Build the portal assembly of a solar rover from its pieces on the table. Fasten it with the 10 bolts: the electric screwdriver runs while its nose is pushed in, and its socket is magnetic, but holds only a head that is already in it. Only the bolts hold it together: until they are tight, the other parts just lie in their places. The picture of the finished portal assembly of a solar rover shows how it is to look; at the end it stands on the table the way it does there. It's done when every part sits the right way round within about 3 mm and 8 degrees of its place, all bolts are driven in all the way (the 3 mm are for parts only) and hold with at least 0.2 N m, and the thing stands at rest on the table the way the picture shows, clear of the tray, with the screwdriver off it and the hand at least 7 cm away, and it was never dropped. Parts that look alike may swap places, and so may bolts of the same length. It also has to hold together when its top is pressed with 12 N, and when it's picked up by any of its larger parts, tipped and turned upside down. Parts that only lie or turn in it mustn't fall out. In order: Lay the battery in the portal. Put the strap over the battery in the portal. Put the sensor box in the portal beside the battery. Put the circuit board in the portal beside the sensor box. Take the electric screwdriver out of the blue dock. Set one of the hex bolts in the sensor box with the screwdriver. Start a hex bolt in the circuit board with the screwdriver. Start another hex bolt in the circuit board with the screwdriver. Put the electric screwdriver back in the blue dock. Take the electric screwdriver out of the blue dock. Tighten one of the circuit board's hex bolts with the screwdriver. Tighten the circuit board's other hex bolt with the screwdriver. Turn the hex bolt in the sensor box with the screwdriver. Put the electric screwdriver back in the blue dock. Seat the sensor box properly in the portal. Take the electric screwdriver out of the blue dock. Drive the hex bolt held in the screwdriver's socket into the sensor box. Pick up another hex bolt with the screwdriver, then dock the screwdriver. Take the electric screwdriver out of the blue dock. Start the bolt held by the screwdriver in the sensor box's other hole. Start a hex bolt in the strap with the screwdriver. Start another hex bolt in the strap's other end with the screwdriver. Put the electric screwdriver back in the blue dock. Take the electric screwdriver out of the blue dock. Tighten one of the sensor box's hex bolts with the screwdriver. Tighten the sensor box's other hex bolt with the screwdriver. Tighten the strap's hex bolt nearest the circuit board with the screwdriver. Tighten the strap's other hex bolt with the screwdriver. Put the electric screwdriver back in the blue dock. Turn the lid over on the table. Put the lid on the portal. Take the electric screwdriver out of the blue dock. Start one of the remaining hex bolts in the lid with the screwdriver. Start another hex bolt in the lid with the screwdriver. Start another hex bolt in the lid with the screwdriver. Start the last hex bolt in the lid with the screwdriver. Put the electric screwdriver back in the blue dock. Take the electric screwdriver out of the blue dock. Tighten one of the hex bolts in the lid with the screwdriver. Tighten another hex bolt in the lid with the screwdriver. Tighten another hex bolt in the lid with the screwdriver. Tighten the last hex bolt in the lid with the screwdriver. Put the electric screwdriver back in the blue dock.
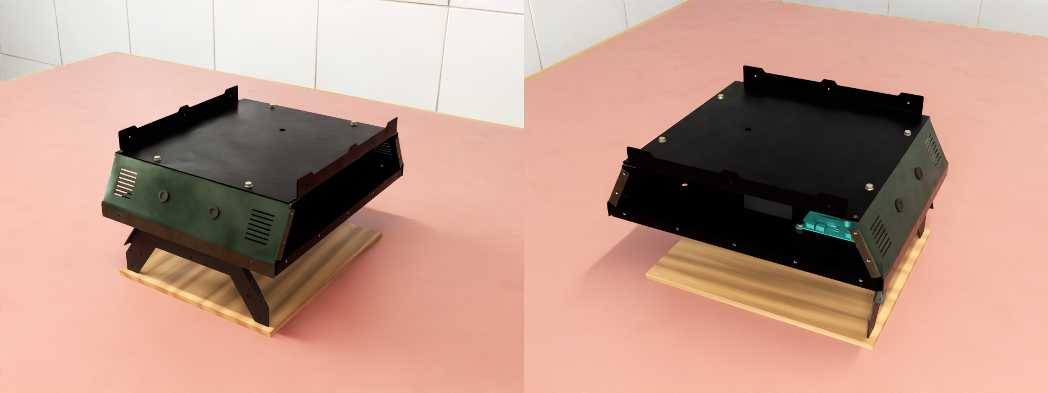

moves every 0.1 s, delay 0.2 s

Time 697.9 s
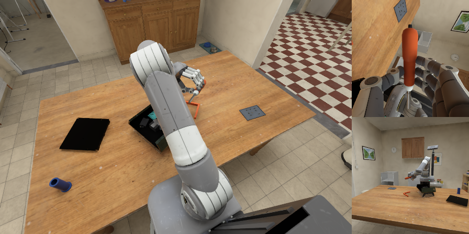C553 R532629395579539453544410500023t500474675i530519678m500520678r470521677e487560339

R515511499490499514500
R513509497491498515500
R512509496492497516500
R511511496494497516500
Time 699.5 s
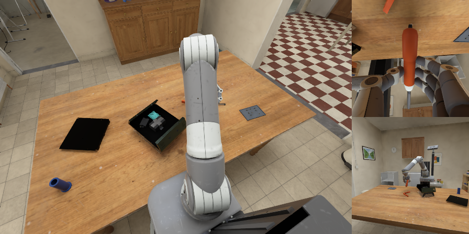C553 R553651391535571439591490541023t500474675i530519678m500520678r470521677e518557346

R507505502503495517500
R509503502504495517500
R509503502504495517500
R508503501504495517500
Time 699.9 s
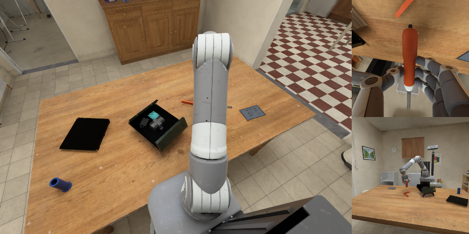C553 R556654392520580443587513548023t500474675i530520678m500520678r470521677e527555344

R508505501504495517500
R509505502504495517500
R509504503505494516500
R510504505506494515500
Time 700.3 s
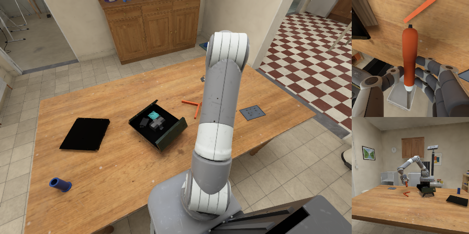C553 R559657392502586449577531556023t500474675i530520678m500520678r470521677e536554342

R510502505508495514500
R512501506511495513500r500489497
R513499507512494512500
R513498508513494511500
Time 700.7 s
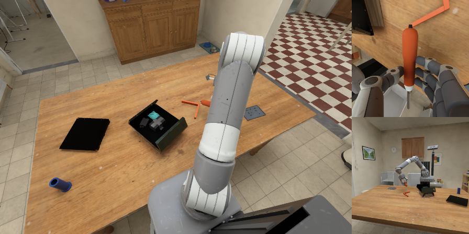C553 R563659395486590458563541566023t500474675i530520678m500520678r470521677e545554340

R513498509514495511500r500488496
R514499509514495511500
R515500509514495511500e524500488
R515500509514495511500
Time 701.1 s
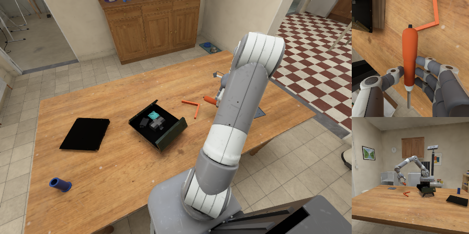C553 R569659399473593474549536579023t500474675i530520678m500520678r470521678e553552335

R516500508514495510500
R517501508515495508500
R521501507516495506500
R525501505517496504500
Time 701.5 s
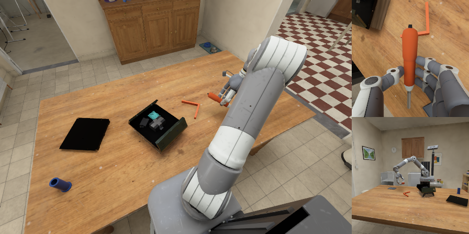C553 R575660404460591491537525590023t500474675i530520678m500520678r470521678e563553331

R527503504517497501500
R527504505518497500500
R528505507518497500500
R529506507518497499500
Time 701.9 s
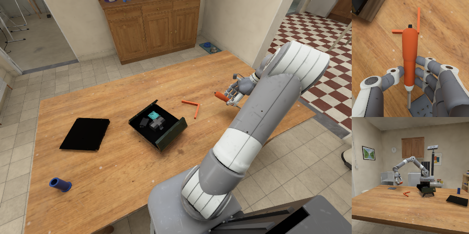C553 R586661407456589512530502595023t500474675i530520678m500520678r470521678e571553324

R528505506518497499500
R527505504518497499500
R526505504517498500500
R524507504515498500500
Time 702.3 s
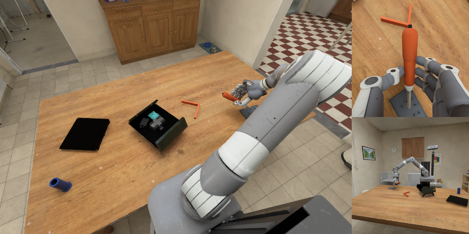C553 R599663411456583533524476594023t500474675i530520678m500520678r470521678e580555318

R516512503511499500500
R508518501506500500500
R503518500
R501514500501500500500
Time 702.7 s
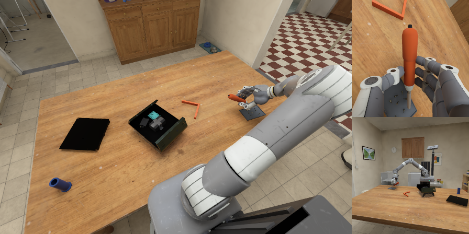C553 R608668413455576547522458588023t500474675i530520678m500520678r470521678e590561312

R500507499
R500501499
hold
hold
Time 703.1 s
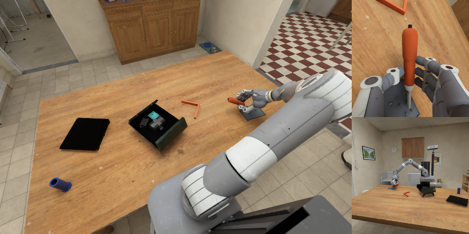C553 R608673413455575548522457587023t500474675i530520678m500520678r470521678e593565312

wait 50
R502499500
R508500499499500501500
R512501498
R511504499
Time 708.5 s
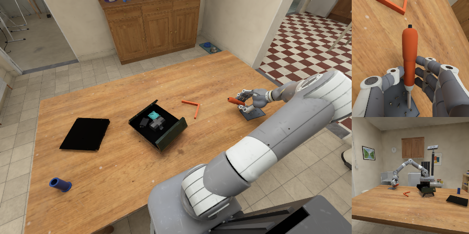C553 R609673413455575548522457587023t500474675i530520678m500520678r470521678e593565312

R507505500
R503503499
R502500497
R501499496
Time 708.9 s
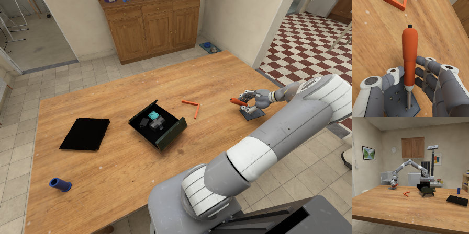C553 R613675413454575548522458588023t500474675i530520678m500520678r470521678e595568313

R501499496
R501500496
R500498496
R496495496
